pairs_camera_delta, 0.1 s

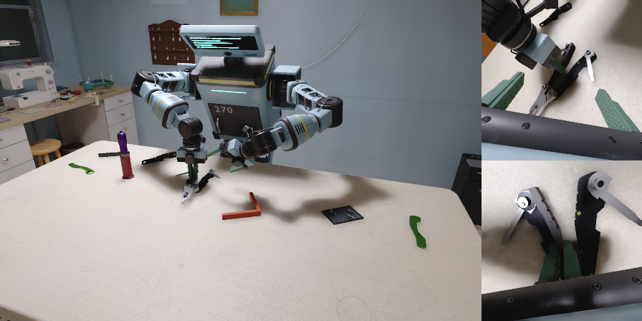R -191 68 1271, 0 92 40, 99 6 -14, 7. L -70 4 1182, -71 29 64, 68 50 53, 110. Base. Camera 601, 0 -91 -40

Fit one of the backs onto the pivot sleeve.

R: position x=-1 y=+0 z=+0 rotation rx=+0.1 ry=-0.1 rz=+0.1 grip=-7 | L: position x=+0 y=+0 z=+0 rotation rx=+0.1 ry=+0.0 rz=+0.0 | base forward=+0 left=+0 turn_left=+0.0
